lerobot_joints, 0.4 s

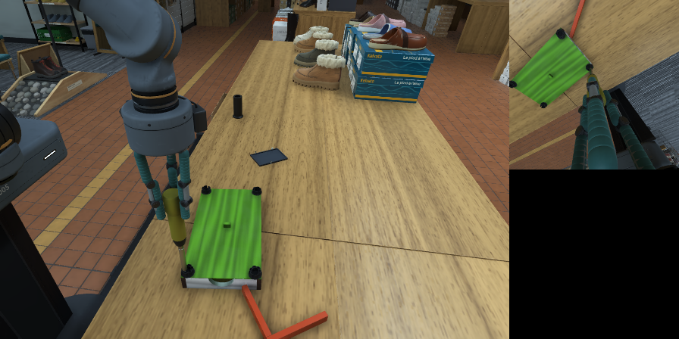R joints 24 -33 13 116 -17 60 -19, 500 -16 227, 0 0 -100, 21 -98 0, 34. Torso joints 752. Base. Camera 705 -420 610, -12 81 -57, 99 16 2
{"j1.pos": 23.7, "j2.pos": -33.0, "j3.pos": 12.7, "j4.pos": 116.3, "j5.pos": -16.6, "j6.pos": 59.7, "j7.pos": -18.6, "grip.pos": 27, "t1.pos": 752.1, "forward.pos": 0.0, "left.pos": 0.0, "turn_left.pos": 0.0}

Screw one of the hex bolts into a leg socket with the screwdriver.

{"j1.pos": 23.8, "j2.pos": -33.1, "j3.pos": 12.8, "j4.pos": 116.9, "j5.pos": -16.3, "j6.pos": 58.9, "j7.pos": -18.4, "grip.pos": 19, "t1.pos": 752.3, "forward.pos": 0.0, "left.pos": 0.0, "turn_left.pos": 0.0}
